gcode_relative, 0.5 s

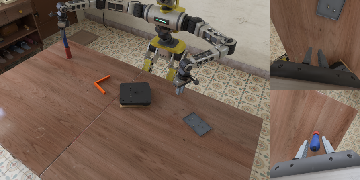R 471 -633 966, 12 -17 -98, -81 -59 0, 46. L 450 329 857, 0 0 -100, 92 -39 0, 20. Base. Camera 1359 561 1748, -61 -37 -70, -53 85 1

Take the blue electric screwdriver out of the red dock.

T1 G91 G1 X0.5 Y0.1 Z-24.8
T2 G91 G1 X0.0 Y0.0 Z0.0 A0.0 B0.0 C0.0 S19.8
